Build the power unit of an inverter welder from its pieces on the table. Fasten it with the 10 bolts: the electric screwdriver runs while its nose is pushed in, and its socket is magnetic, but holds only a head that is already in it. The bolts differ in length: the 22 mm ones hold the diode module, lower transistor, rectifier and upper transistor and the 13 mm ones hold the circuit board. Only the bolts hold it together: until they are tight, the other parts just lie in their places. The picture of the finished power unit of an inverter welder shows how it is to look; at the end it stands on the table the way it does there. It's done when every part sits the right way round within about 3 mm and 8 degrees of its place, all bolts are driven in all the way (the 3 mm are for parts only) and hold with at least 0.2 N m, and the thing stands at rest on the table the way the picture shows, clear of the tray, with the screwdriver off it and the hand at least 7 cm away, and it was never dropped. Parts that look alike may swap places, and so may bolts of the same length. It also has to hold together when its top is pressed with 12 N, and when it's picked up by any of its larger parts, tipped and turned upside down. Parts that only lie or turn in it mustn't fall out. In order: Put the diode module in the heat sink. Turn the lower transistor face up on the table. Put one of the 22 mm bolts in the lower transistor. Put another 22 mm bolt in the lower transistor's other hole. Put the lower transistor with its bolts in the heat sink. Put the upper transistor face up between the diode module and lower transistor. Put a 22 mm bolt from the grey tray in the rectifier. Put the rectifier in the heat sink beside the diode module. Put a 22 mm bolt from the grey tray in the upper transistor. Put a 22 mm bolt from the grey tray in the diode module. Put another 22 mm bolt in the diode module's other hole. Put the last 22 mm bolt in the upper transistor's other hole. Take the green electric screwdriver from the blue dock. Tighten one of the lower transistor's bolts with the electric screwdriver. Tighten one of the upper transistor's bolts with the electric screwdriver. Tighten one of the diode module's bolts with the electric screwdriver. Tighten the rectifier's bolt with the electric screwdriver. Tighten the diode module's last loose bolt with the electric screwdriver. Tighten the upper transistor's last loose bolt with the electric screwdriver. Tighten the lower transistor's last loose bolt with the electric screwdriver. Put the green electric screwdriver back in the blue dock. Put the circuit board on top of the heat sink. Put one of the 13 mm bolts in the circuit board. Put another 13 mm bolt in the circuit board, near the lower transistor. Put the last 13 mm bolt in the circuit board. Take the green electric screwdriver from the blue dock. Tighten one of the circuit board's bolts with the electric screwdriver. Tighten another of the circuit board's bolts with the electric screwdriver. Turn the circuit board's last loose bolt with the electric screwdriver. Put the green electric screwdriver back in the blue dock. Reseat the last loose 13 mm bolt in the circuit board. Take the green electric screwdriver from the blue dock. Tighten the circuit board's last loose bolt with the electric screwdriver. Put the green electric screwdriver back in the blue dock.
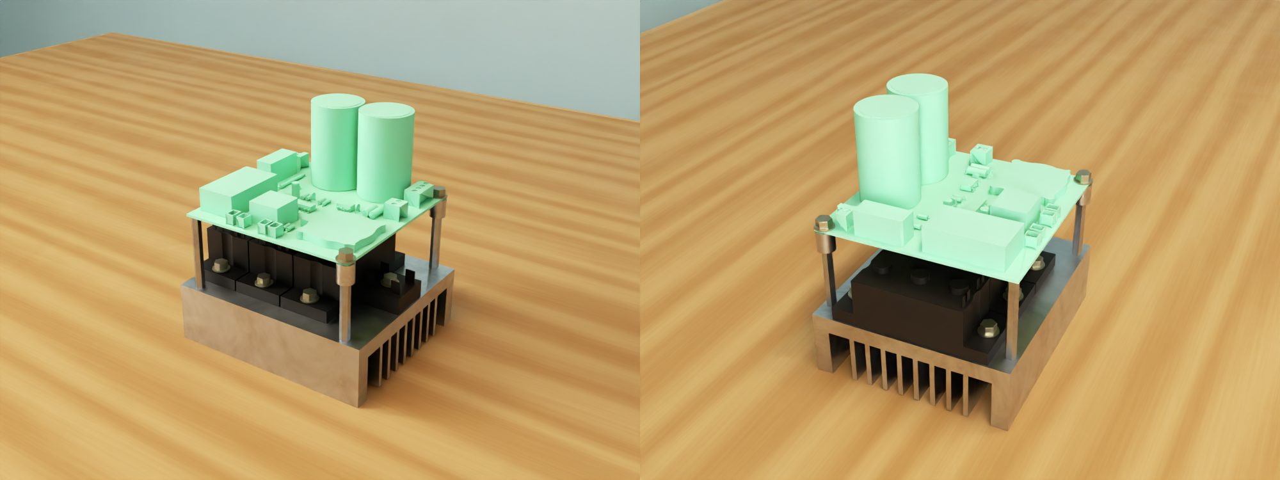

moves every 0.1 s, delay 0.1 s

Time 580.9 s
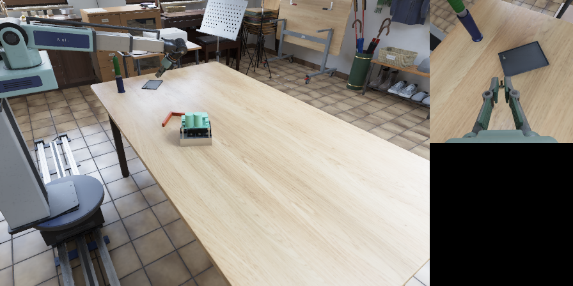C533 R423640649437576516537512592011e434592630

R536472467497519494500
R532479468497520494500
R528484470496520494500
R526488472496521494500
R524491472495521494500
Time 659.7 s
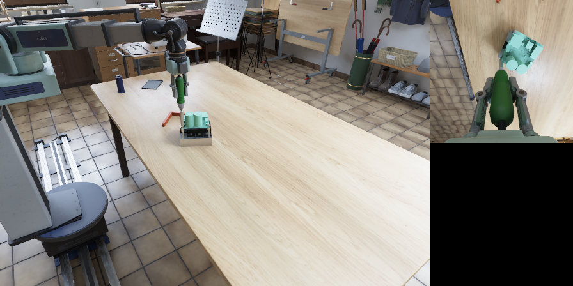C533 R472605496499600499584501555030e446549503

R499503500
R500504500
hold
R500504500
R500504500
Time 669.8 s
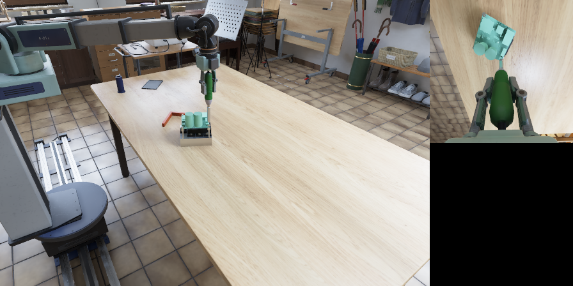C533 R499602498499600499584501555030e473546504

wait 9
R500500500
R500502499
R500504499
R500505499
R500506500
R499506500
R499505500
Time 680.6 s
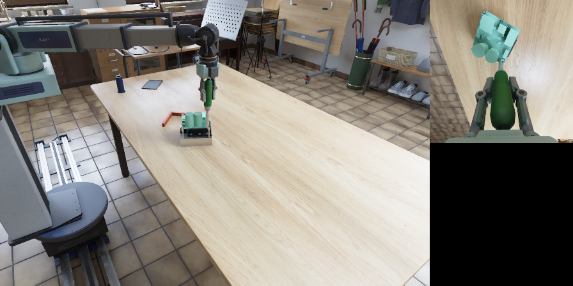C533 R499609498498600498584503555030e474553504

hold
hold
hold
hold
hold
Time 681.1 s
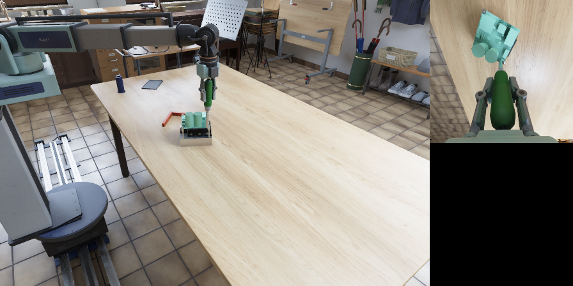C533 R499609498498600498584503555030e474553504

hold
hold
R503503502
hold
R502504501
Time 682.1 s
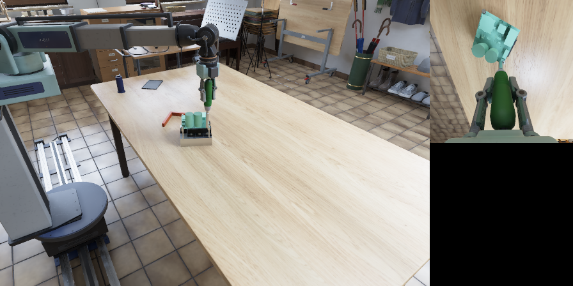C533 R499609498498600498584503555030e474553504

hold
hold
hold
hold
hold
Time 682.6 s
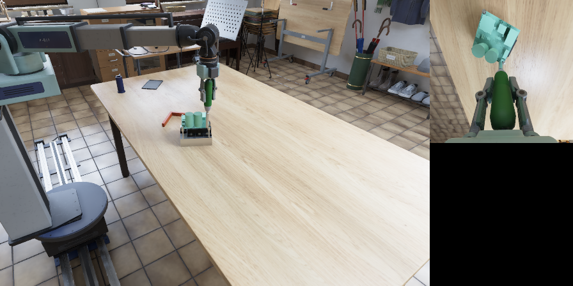C533 R499610498497600498584503555030e474553504

hold
hold
hold
hold
hold
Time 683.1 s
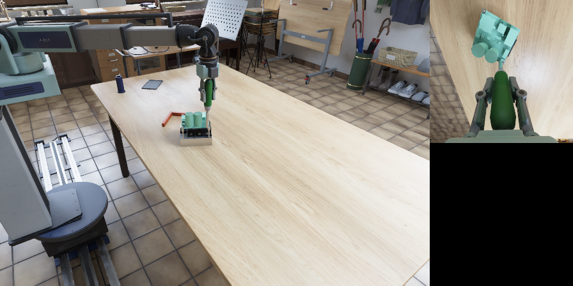C533 R499610498498600498584503555030e474553504

hold
hold
hold
hold
hold
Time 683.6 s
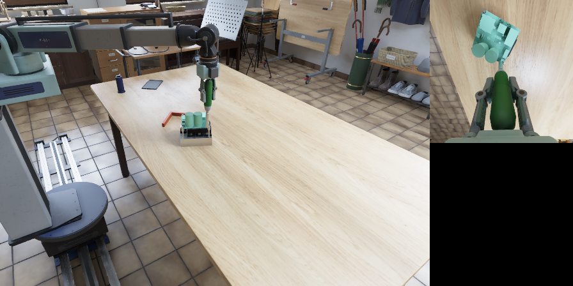C533 R499610498498600498584503555030e474553504

hold
hold
hold
hold
hold
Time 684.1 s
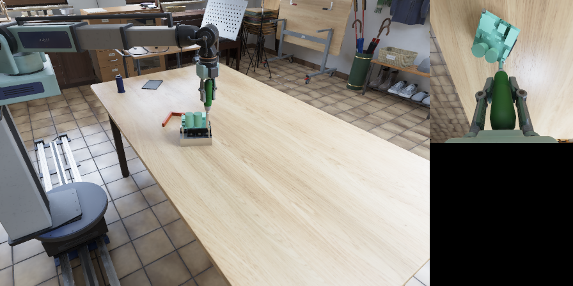C533 R499610498498600498584503555030e474553504

hold
hold
hold
hold
hold
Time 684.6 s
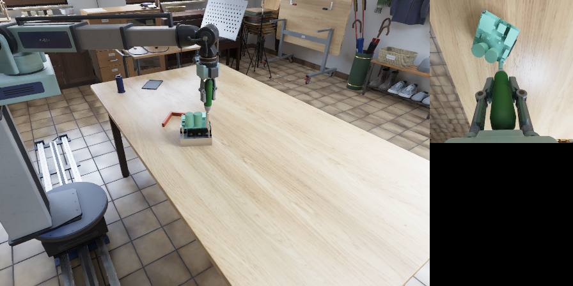C533 R499610498498600498584503555030e474553504

hold
hold
hold
hold
hold
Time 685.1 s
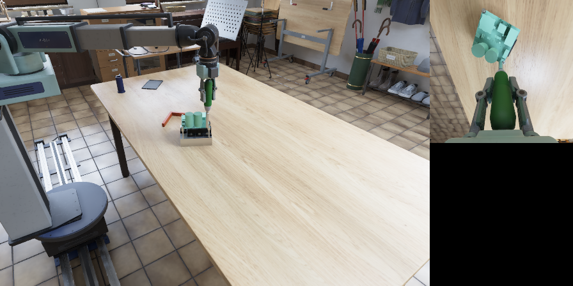C533 R499610498498600498584503555030e474553504

hold
hold
hold
hold
hold
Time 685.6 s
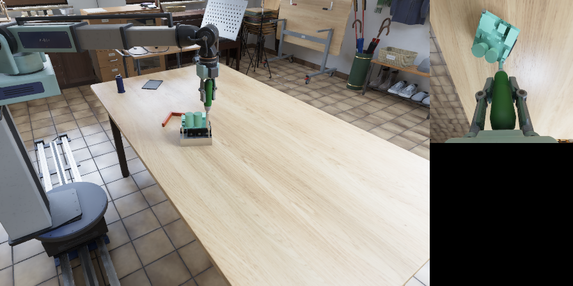C533 R499610498498600498584503555030e474553504

hold
hold
hold
hold
hold
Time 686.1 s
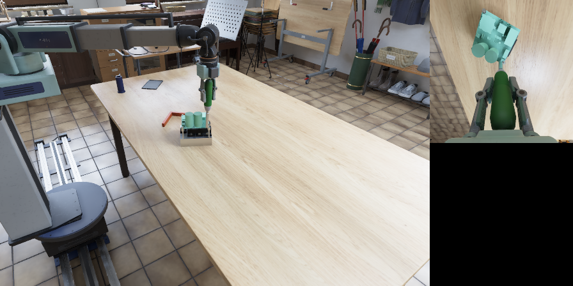C533 R499610498497600497584504555030e474553504

hold
hold
hold
hold
hold
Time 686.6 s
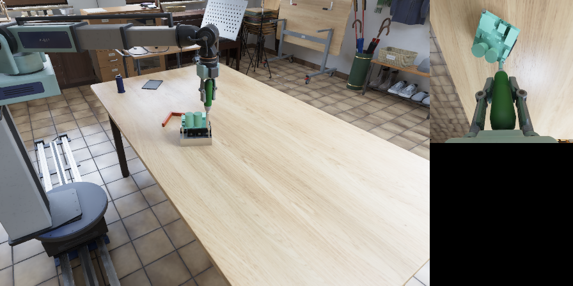C533 R499610498498600498584503555030e474553504

hold
hold
hold
hold
hold
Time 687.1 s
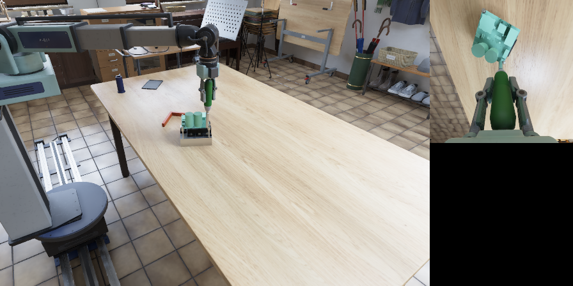C533 R499610498498600498584503555030e474553504

hold
hold
hold
hold
hold
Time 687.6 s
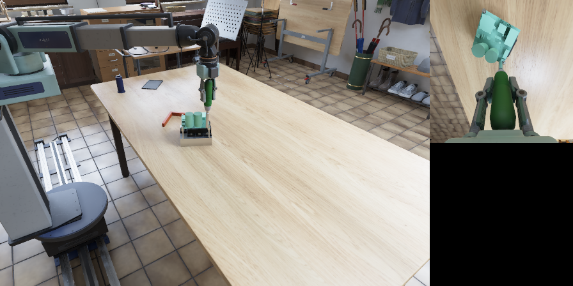C533 R499610498497600498584503555030e474553504

hold
hold
hold
hold
hold
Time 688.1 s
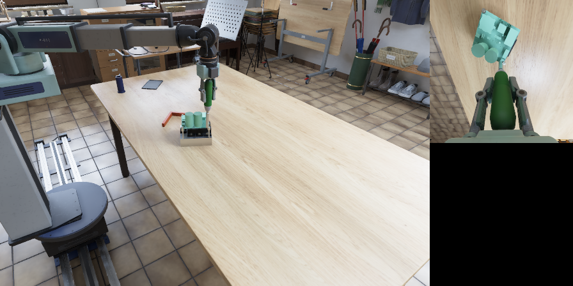C533 R499610498498600498584503555030e474553504

hold
hold
hold
hold
hold
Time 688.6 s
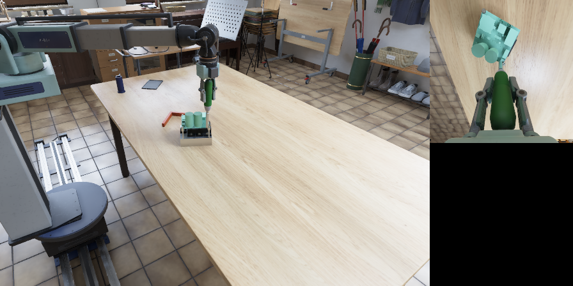C533 R499610498498600498584503555030e474553504

hold
hold
hold
hold
hold
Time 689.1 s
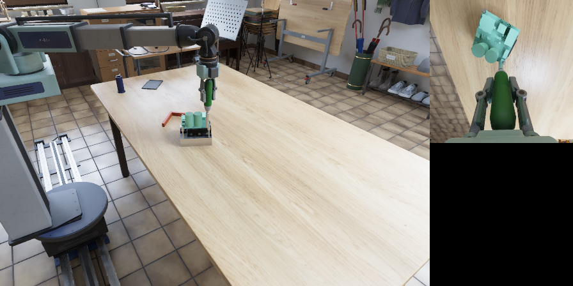C533 R499610498498600498584503555030e474553504

hold
hold
R503504502
hold
R502503502
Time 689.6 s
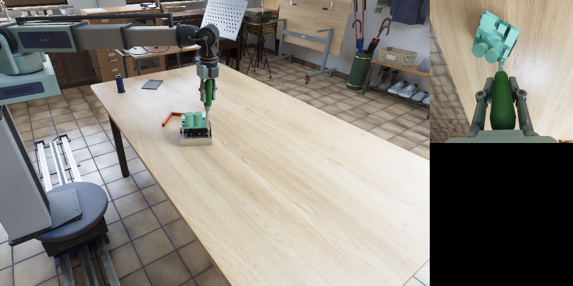C533 R499610498497600498584504555030e474553504

hold
hold
hold
hold
R503503501
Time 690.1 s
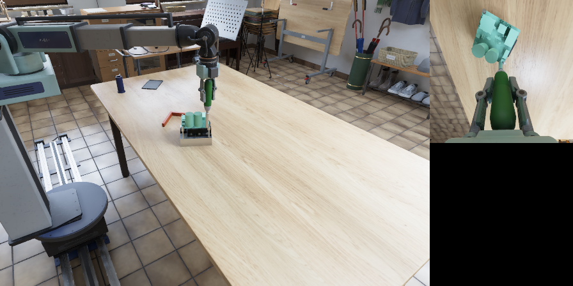C533 R499610498497600497584504555030e474553505

hold
hold
hold
hold
hold
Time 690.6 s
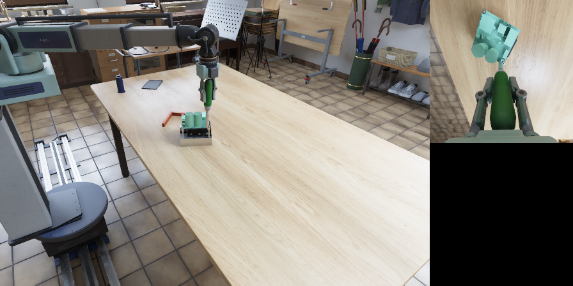C533 R499610498497600498584503555030e474553504

hold
hold
hold
hold
hold
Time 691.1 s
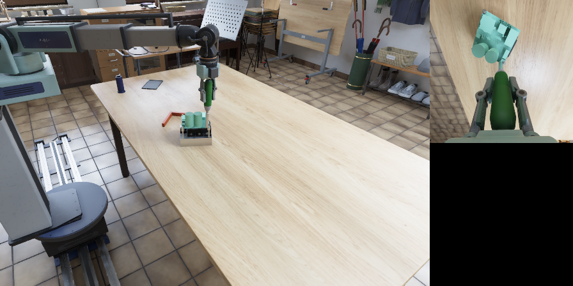C533 R499610498497600498584504555030e474553504

hold
hold
hold
hold
hold
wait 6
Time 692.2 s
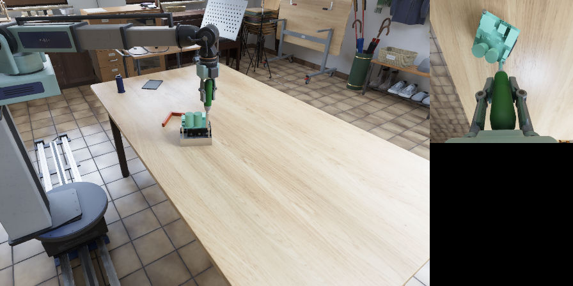C533 R499610498497600498584504555030e474553504

hold
hold
hold
hold
hold
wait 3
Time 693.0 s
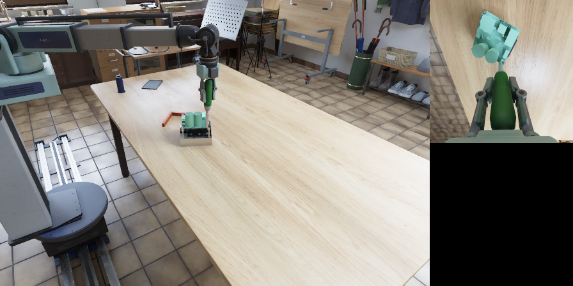C533 R499610498497600498584504555030e474553504

hold
hold
hold
hold
hold
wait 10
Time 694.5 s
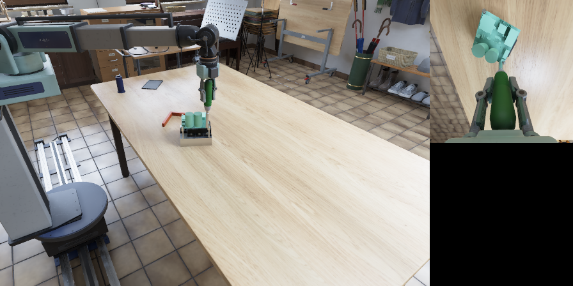C533 R499610498497600498584504555030e474553504

hold
hold
hold
hold
hold
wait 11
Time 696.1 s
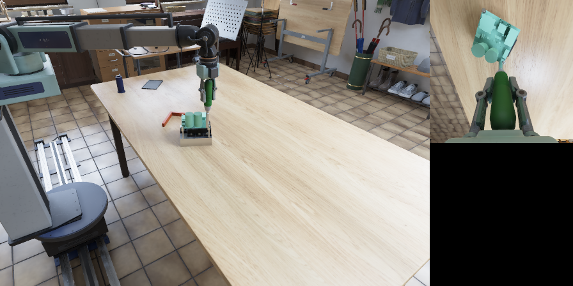C533 R499610498498600498584503555030e474553504

hold
hold
hold
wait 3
R501502501
hold
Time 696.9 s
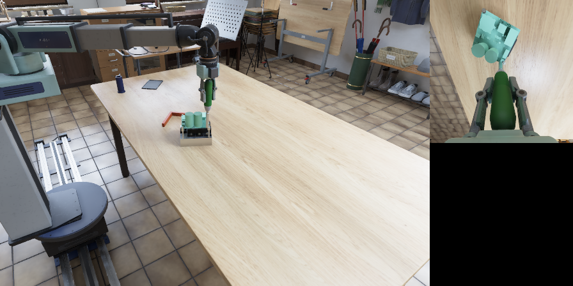C533 R499610498498600498584503555030e474553504

R500501500
R499500500
R499500500
R498499499
R498498499
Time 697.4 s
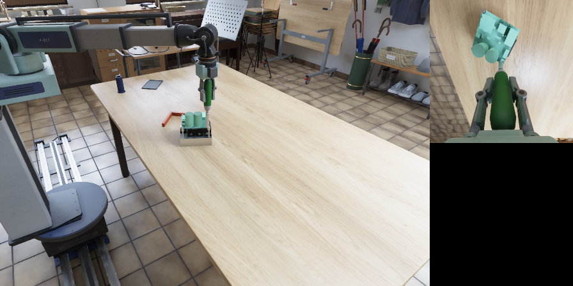C533 R498609498499600498584502555030e473553504

R497494499
R498488499
R498483499
R499482500
R499484500
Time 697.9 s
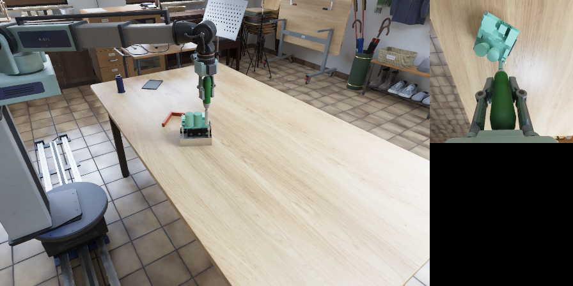C533 R498606497499600499584501555030e471550503

hold
R500495500
hold
hold
hold
